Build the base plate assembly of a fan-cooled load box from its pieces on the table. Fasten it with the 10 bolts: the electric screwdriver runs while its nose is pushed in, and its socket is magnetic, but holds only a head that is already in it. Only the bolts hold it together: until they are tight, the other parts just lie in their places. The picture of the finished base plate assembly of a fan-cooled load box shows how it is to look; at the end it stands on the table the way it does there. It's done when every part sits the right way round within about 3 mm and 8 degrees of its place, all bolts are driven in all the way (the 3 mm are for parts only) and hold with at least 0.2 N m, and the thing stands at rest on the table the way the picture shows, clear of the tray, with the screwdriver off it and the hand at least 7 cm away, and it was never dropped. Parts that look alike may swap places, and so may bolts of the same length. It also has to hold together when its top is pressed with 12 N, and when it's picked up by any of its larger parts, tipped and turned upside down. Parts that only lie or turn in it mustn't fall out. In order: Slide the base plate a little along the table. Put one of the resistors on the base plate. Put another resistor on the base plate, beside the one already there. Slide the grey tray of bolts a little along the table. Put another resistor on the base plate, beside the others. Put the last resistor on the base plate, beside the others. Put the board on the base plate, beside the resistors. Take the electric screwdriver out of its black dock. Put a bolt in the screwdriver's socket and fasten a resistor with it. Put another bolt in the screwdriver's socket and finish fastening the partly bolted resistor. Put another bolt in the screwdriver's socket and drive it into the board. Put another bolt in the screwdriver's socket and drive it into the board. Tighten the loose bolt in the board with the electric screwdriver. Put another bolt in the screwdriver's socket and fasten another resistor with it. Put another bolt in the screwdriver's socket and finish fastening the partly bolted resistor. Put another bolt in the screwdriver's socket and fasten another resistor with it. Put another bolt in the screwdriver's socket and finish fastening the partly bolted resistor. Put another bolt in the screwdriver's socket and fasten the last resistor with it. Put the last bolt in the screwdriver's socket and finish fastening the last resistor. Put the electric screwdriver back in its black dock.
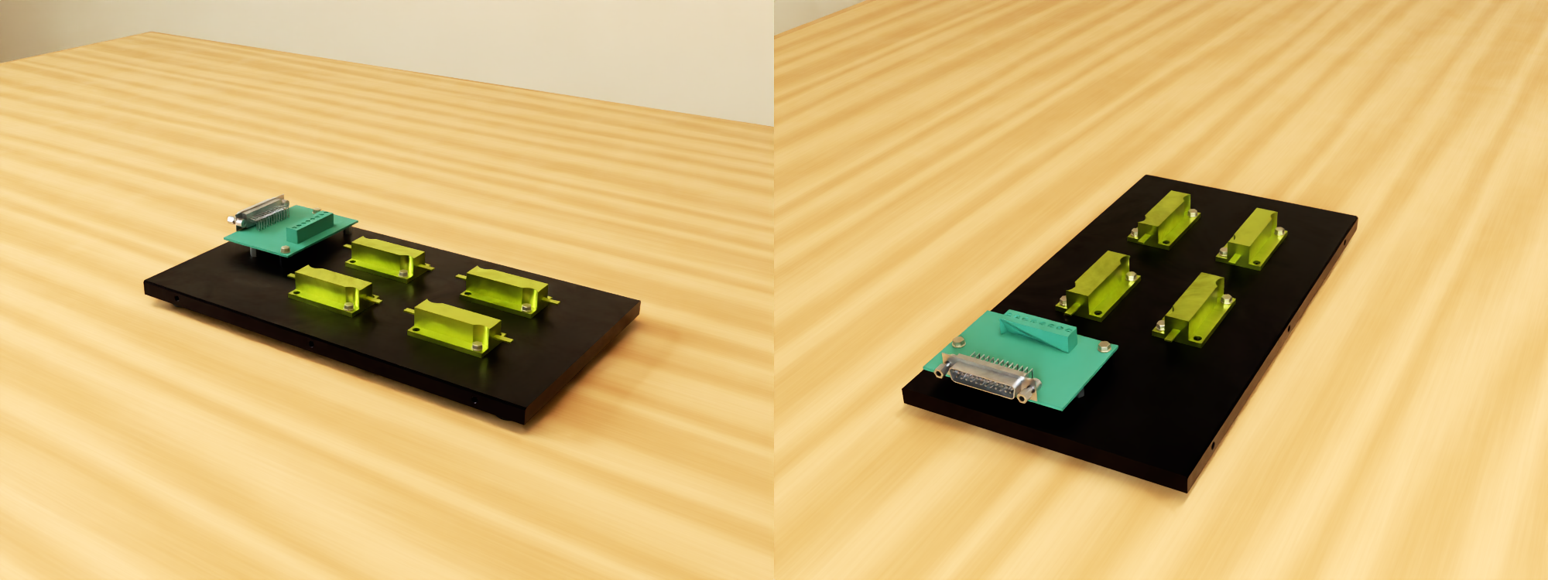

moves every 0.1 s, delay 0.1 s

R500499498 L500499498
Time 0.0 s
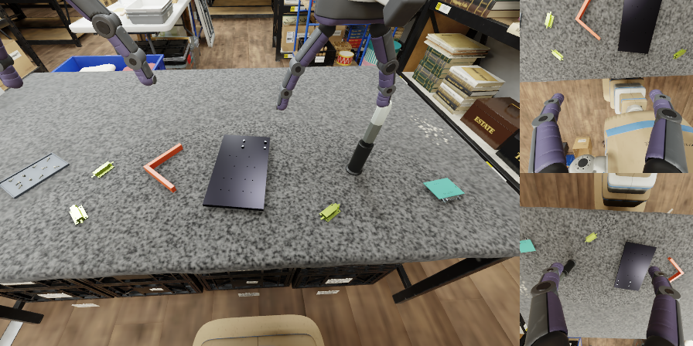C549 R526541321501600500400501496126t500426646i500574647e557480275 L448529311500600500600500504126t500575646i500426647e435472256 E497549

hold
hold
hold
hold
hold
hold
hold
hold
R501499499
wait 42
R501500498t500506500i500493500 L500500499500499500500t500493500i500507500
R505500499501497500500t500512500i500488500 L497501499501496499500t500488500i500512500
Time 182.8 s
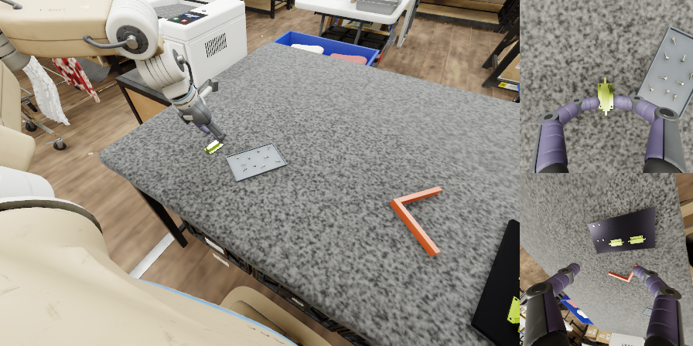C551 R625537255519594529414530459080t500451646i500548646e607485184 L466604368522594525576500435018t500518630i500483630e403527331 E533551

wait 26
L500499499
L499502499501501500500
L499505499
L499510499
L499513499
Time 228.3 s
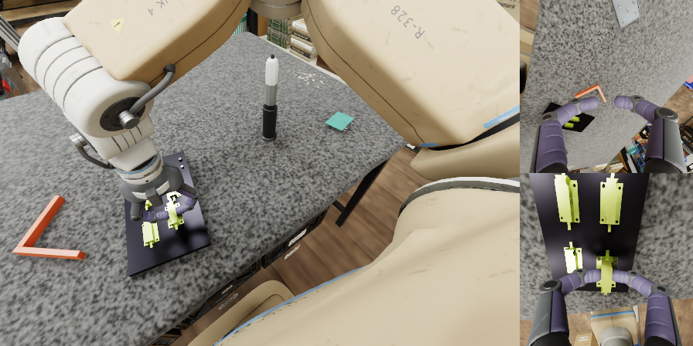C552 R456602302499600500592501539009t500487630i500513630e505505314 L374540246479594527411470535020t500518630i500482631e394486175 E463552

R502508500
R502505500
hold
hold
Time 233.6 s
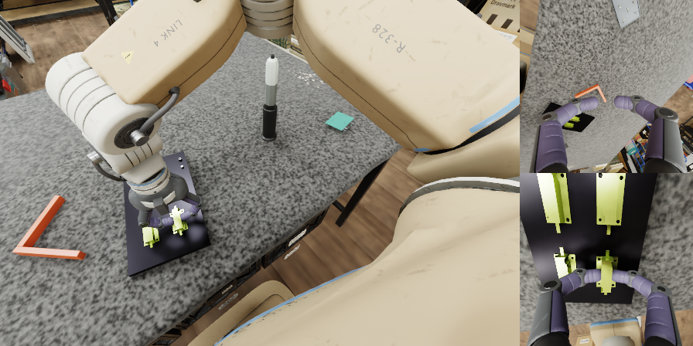C552 R457608303499600500593501538009t500487630i500513630e503509315 L374540246479594527411470535020t500518630i500482631e394486175 E463552

hold
R501499500
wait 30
R502500499
R502501499
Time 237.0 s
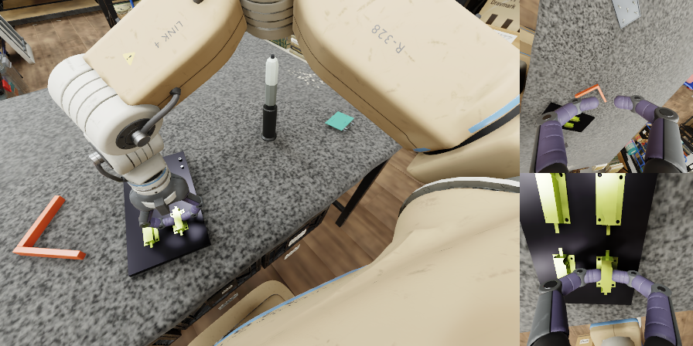C552 R457608303499600500593501538009t500487630i500513630e503510315 L374540246479594527411470535020t500518630i500482631e394486175 E463552

R501501500
R501501500
R501502499
R501502499
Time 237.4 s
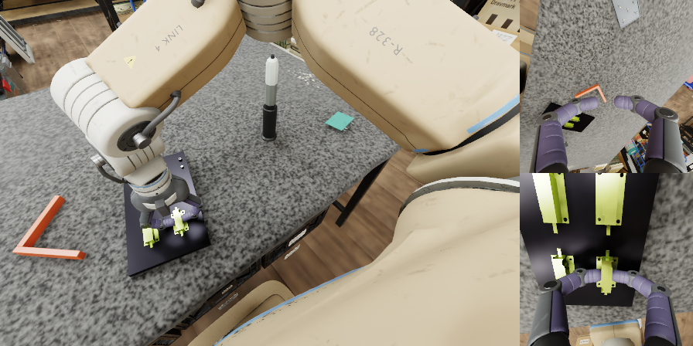C552 R457609302499600500593501538009t500487629i500513630e503510315 L374540246479594527411470535020t500518630i500482631e394486175 E463552

R501498500
R502498500
hold
hold
hold
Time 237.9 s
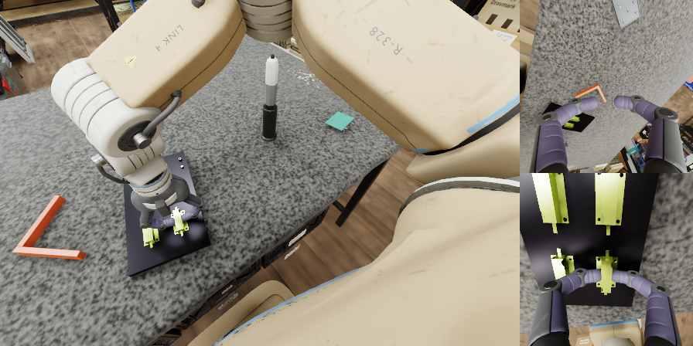C552 R457609302499600500593501538008t500487629i500512630e503510315 L374540246479594527411470535020t500518630i500482631e394486175 E463552

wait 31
Ri500496498
Rt500501500i500498500
Rt500499500i500501500
Rt500497500i500503500
Rt500495500i500505500
hold
Rt500497500
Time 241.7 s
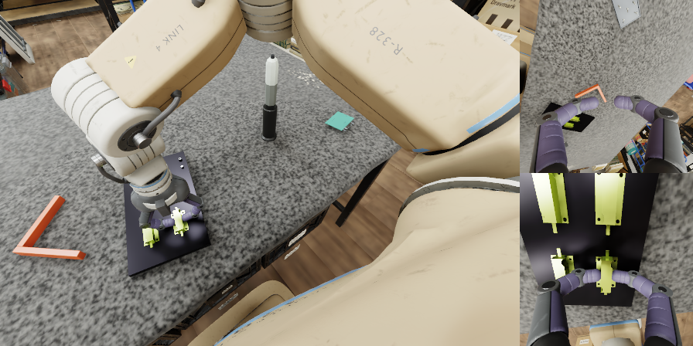C552 R457609303499600500593501538014t500485629i500515630e503510315 L374540246479594527411470535020t500518630i500482631e394486175 E463552

hold
Rt500499501i500501501
R501496499
R501492499
R501487500
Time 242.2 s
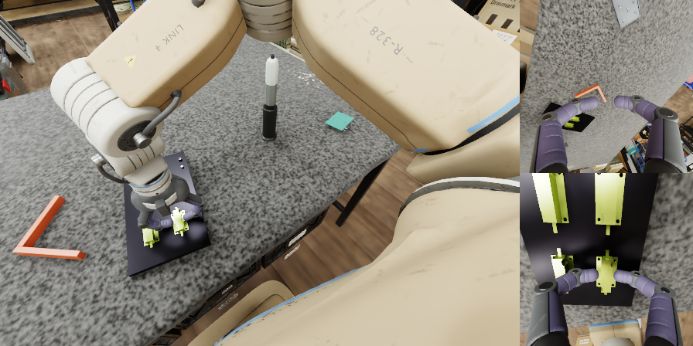C552 R457609302499600500593501538020t500481630i500518631e503510315 L374540246479594527411470535020t500518630i500482631e394486175 E463552

R501483500
R501484500
R502488500
R502493500
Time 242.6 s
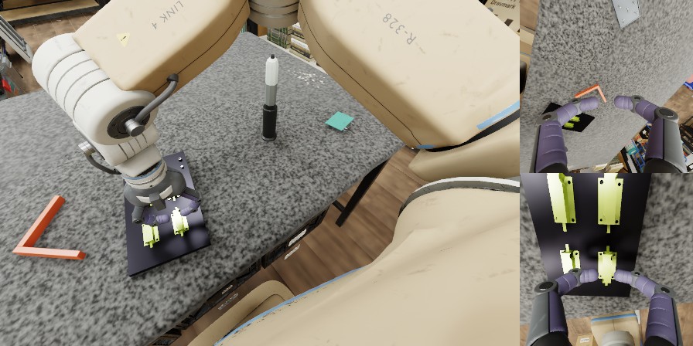C552 R457603302499600500593501538020t500481630i500518631e505506315 L374540246479594527411470535020t500518630i500482631e394486175 E463552

hold
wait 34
Rt500498501i500502501
Rt500488510i500512510
Rt500470517i500532517
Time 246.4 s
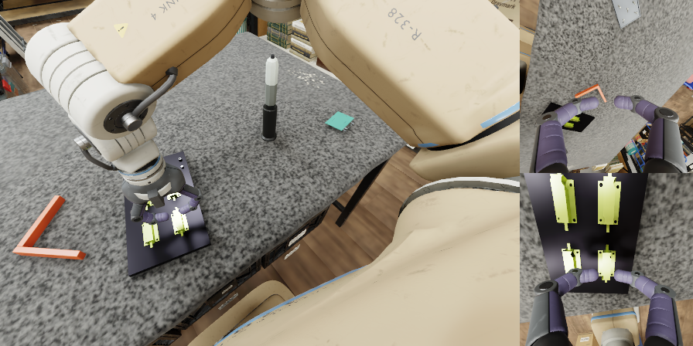C552 R457602302499600500593501538021t500481631i500518631e505505315 L374540246479594527411470535020t500518630i500482631e394486175 E463552

Rt500458514i500547513
Rt500460505i500541505
Rt500474499i500525499
hold
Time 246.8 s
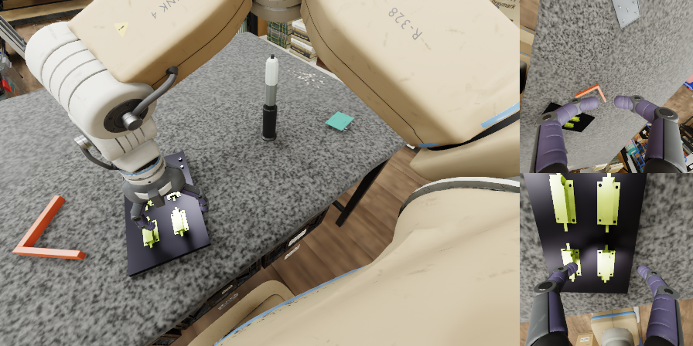C552 R457601303499600500593501538107t500440649i500564648e505505315 L374539246479594527411470535020t500518630i500482631e394486176 E463552

hold
hold
hold
hold
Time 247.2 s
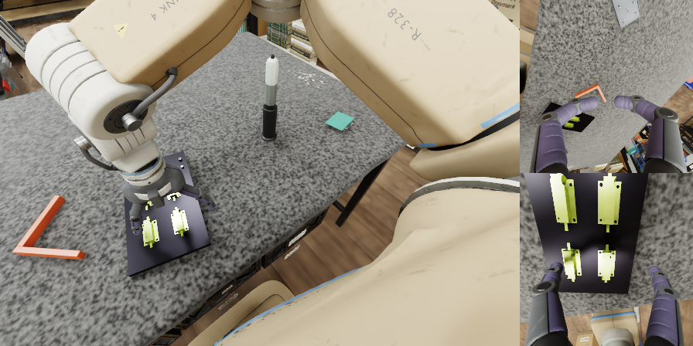C552 R457602302499600500593501538126t500425646i500574647e505505315 L374540246479594527411470535020t500518630i500482631e394486175 E463552

hold
R501497499
R501494499
R502490501t500502500i500497501
R505485503500499500500t500506502i500492503
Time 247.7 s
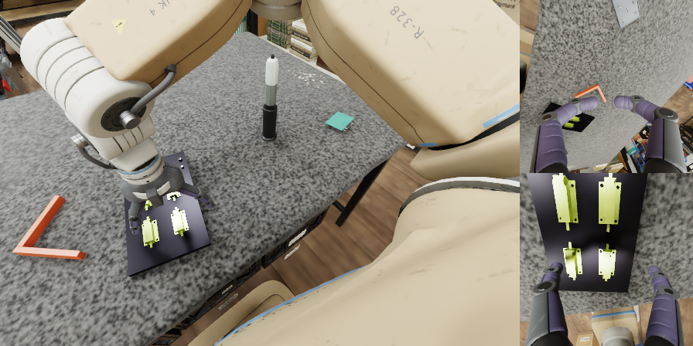C552 R457600302499600500593501538126t500425646i500574647e505505314 L374540246479594527411470535020t500518630i500482631e394486175 E463552

R509478507500497500500t500506502i500490503
R514471511500496500500t500506502i500491503
R518466516500494501500t500503501i500496501
R522463520499493501500t500502500i500497500
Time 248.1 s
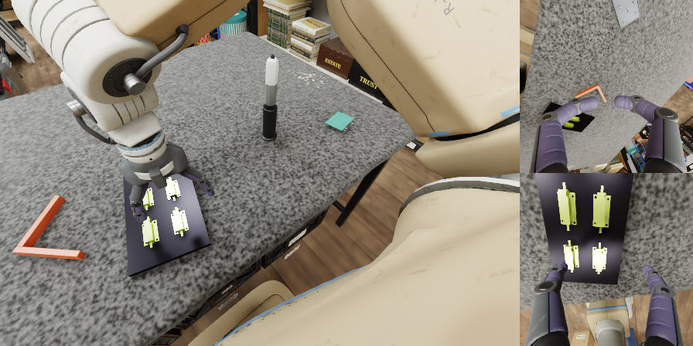C552 R461590306499600500591501542114t500433649i500564650e511499316 L374540246479594527411470535020t500518630i500482631e394486175 E463552

R525461522499492500500i500499500
R526460522499491499500t500502500i500497500
R527459523500491500500t500502500i500497500
R528460524500491500500t500503500i500496500
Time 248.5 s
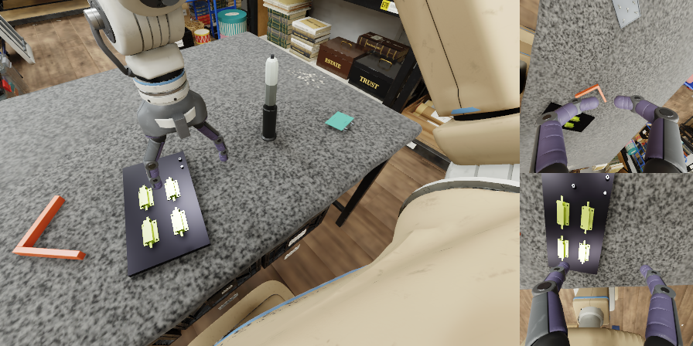C552 R470574315498600499585503553109t500435649i500561650e525489318 L374540246479594527411470535020t500518630i500482631e394486175 E463552

R528461524500491500500t500503499i500497499
R528461523499491500500t500503499i500497499
R527462523499491500500t500503499i500497499
R525464522500492499500t500504499i500496499
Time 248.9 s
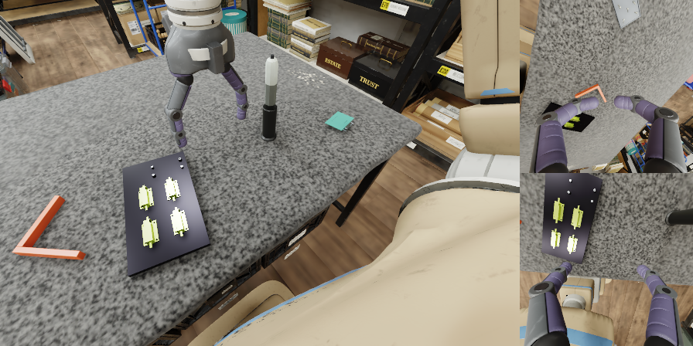C552 R482558325497600498577504564100t500439648i500556650e539481317 L374540246479594527411470535020t500518630i500482631e394486175 E463552

R522468520500493499500t500505500i500496499
R517473515500494500500t500505500i500495499
R513480511500495500500t500505500i500495499
R510486507t500497498i500507498
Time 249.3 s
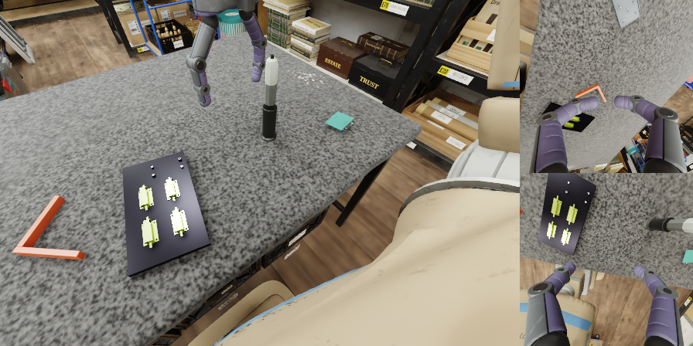C552 R490545333496600497570505571088t500445648i500550648e546476311 L374540246479594527411470535020t500518630i500482631e394486175 E463552

R506491504500499499500
Rt500496499
hold
hold
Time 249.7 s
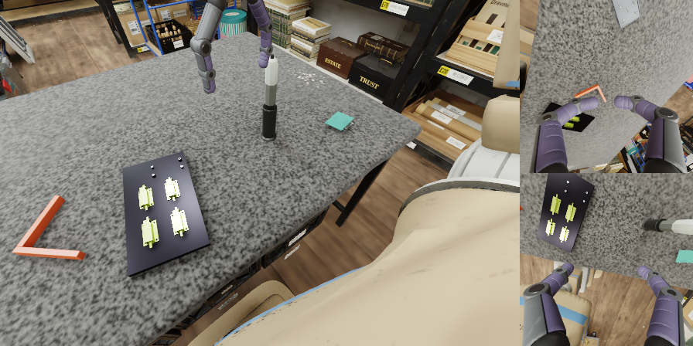C552 R491542335497600497569504573099t500442646i500557647e546474308 L374540246479594527411470535020t500518630i500482631e394486175 E463552

hold
hold
B500496500
B500487500
B500477500
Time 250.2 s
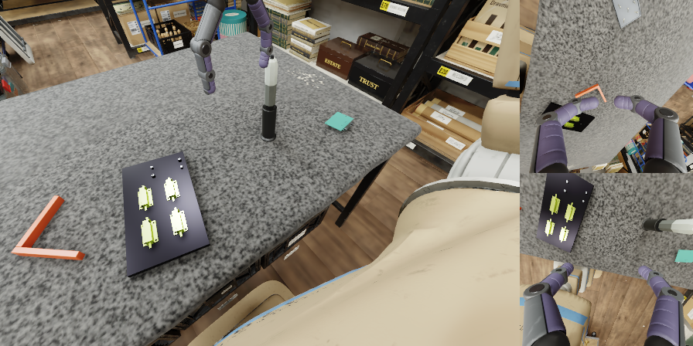C552 R492542335498600497569504573099t500442646i500558647e546475308 L374540246480594528411470535020t500518630i500482631e394486175 E463552

R505500502500500501500 B500467500
B500458500
B500448500
B501442500
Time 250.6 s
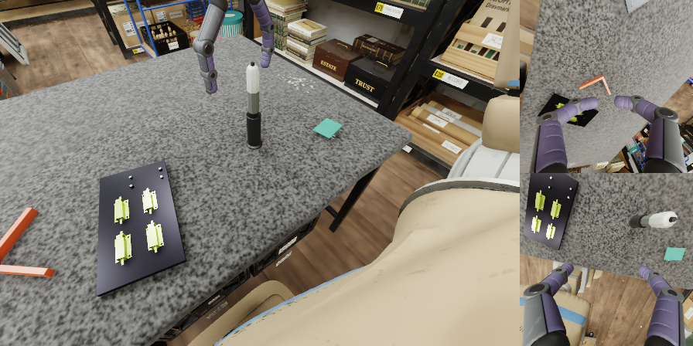C552 R492543335497600497569504573099t500442646i500558647e545475307 L374540247479594527411470535020t500518630i500482631e392486174 E463552

B501438500
B500434500
B500430500
B501431500
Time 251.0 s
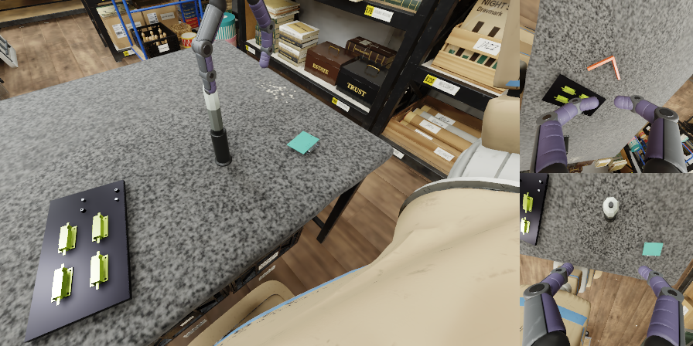C552 R492543335497600497569504573099t500442646i500558647e543475306 L374540246480594527411470535020t500518630i500482631e391486173 E463552

B501434500
B500437500
B500440500
B500448500
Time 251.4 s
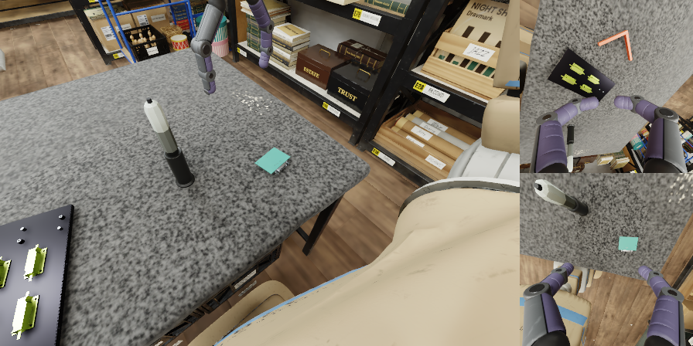C552 R492543335497600497569504573099t500442646i500558647e543475306 L374540246479594527411470535020t500518630i500482631e391486173 E463552

B500458500
B500467500
B500476500
B500487500
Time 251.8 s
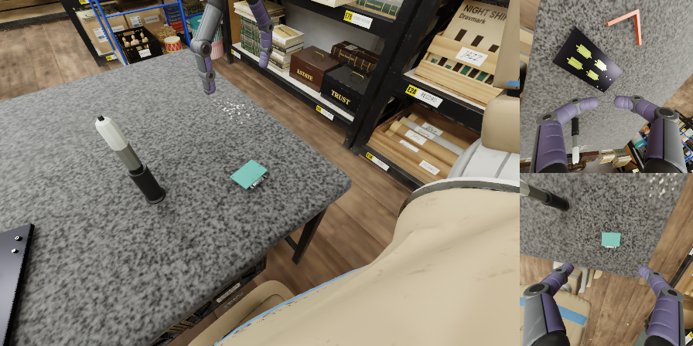C552 R491543334497600497569505573099t500442646i500558647e544474307 L374539246479594527411470535020t500518630i500482631e392486174 E463552

hold
hold
hold
hold
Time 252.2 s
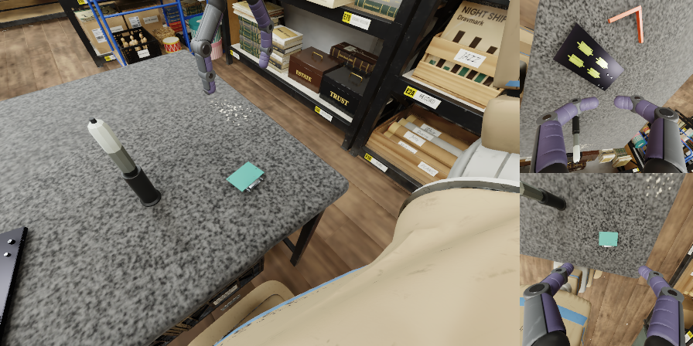C552 R492542335497600497569504573099t500442646i500558647e546475308 L374540246479594527411470535020t500518630i500482631e394486175 E463552

hold
hold
hold
hold
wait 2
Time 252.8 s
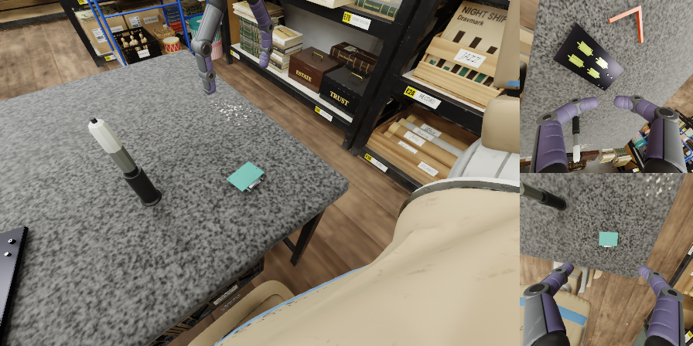C552 R492542335497600497569504573099t500442646i500558647e546475308 L374540246479594527411470535020t500518630i500482631e394486175 E463552

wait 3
R501503499
R501507499
R501516499e502510517
R501524499
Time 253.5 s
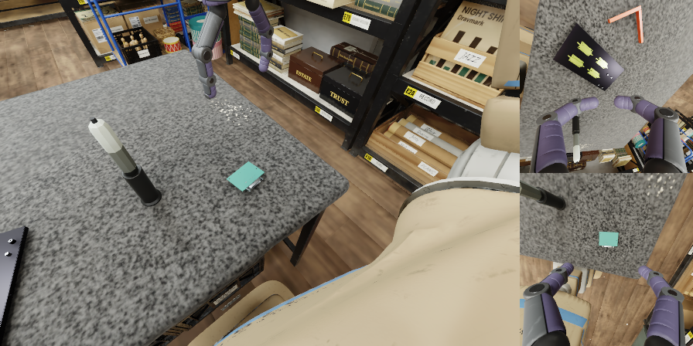C552 R491545335497600497569504573099t500442646i500558647e546475310 L374540246479594527411470535020t500518630i500482631e394486175 E463552

R501534499
R501541498
R500548497
R500549497
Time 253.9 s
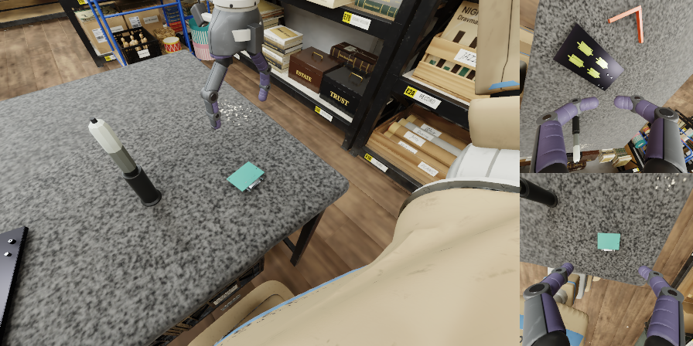C552 R491561334497600497569504573099t500442646i500558647e548482319 L374540246479594527411470535020t500518630i500482631e394486175 E463552

R501553498
R500552499
R501548499
R501542499
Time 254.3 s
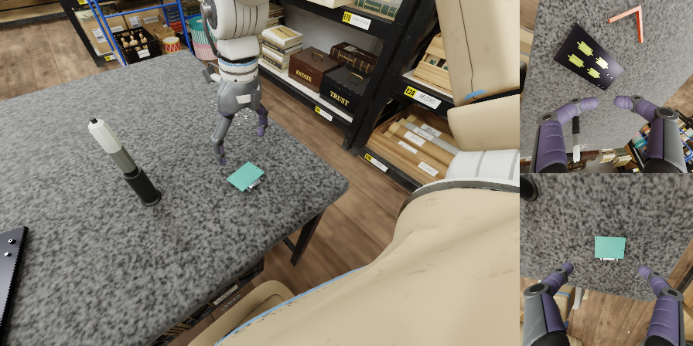C552 R490583333497600497569504573099t500442646i500558647e545492329 L374540246479594527411470535020t500518630i500482631e394486175 E463552

R501535499e493526515
R501525499
R501516500
R501509500
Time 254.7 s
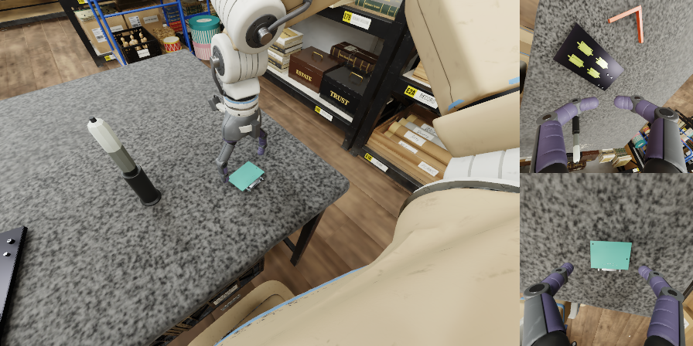C552 R491597333497600497569504573099t500442646i500558647e543502335 L374539246479594527411470535020t500518630i500482631e394486175 E463552

R501504500
hold
hold
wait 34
R502501499
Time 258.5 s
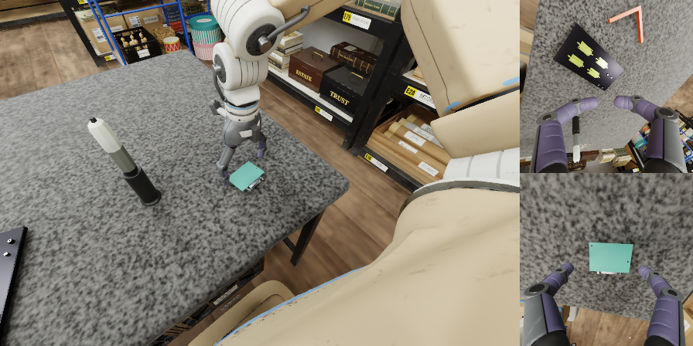C552 R491599333497600497569504573099t500442646i500558647e542503336 L374539246479594527411470535020t500518630i500482631e394486175 E463552

R503504500
R503508501
R502512501
R502514500
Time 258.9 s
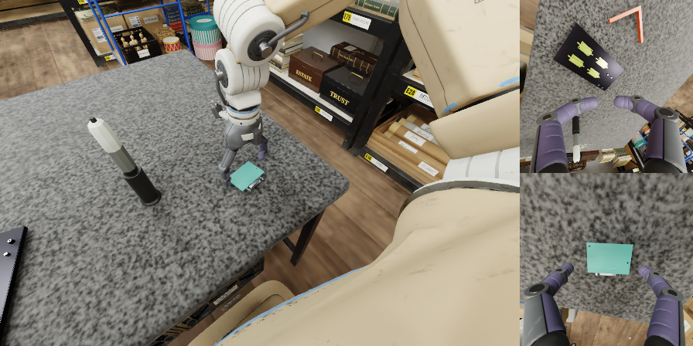C552 R491602334497600497569504573099t500442646i500558647e542505337 L374539246479594527411470535020t500518630i500482631e394486175 E463552

R502515500
R502512500500501500500e498514506
R501508500
R501503500e500509504
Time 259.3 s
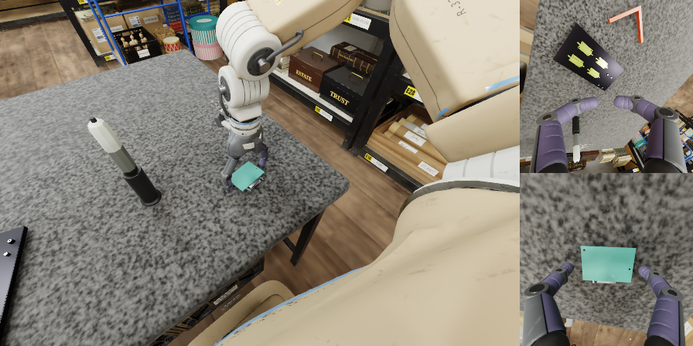C552 R492608334497600497569504572099t500442646i500558647e541510339 L374539246479594527411470535020t500518630i500482631e394486175 E463552

hold
hold
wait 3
R500501499
R500503499
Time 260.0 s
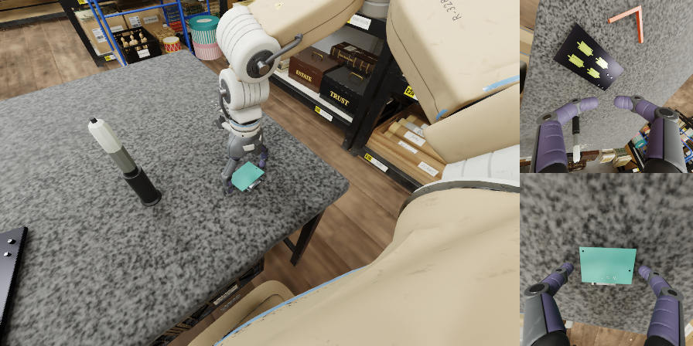C552 R492609334497600497569504572099t500442646i500558647e541512340 L374539246479594527411470535020t500518630i500482631e394486175 E463552

R500504500
R501499500
hold
hold
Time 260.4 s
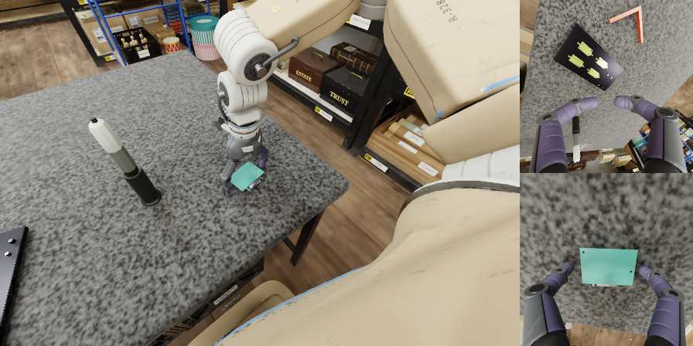C552 R491609334498600497569504572100t500442646i500558646e540512340 L374539246479594527411470535020t500518630i500482631e394486175 E463552

hold
hold
hold
Rt500502500i500498500
Rt500514500i500487500
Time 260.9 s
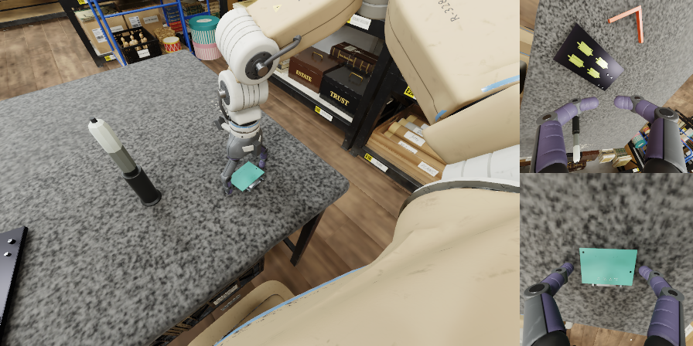C552 R491609334497600497569504572100t500442646i500558646e541512340 L374539246479594527411470535020t500518630i500482631e394486175 E463552

Rt500513500
Ri500487500
Rt500503500i500488500
Rt500492500i500497500
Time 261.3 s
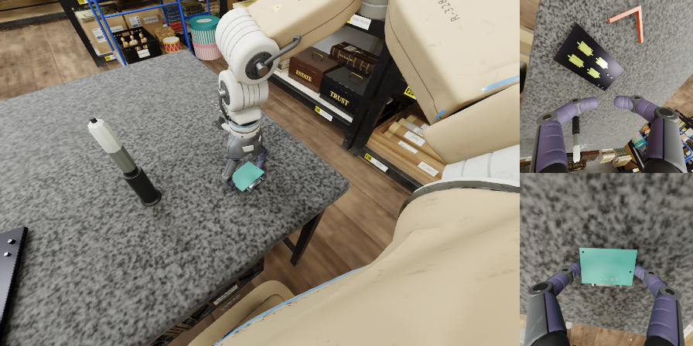C552 R491609334497600497569504572077t500454646i500547646e541512340 L374539246479594527411470535020t500518630i500482631e394486175 E463552

Rt500496500i500495500
Rt500499500i500491500
Rt500506500
Rt500506500i500492500
